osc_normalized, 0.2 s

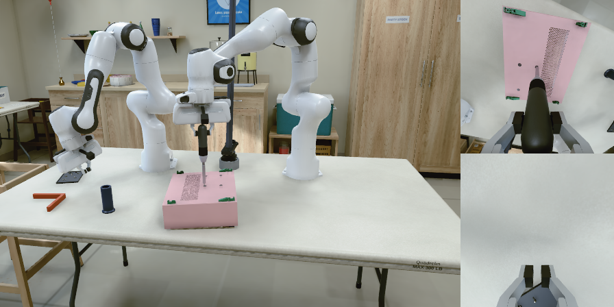R 343 -572 80, -10 29 -95, 87 -43 -22, 10. L 495 -6 303, 0 0 -100, 34 -94 0, 33. Camera 1748 316 617, -94 -17 -29, -17 99 -1

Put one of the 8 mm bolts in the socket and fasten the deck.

[-0.110, -0.153, -0.043, -0.070, -0.074, 0.199, 0.76, 0.000, 0.000, 0.000, 0.000, 0.000, 0.000, 0.99]
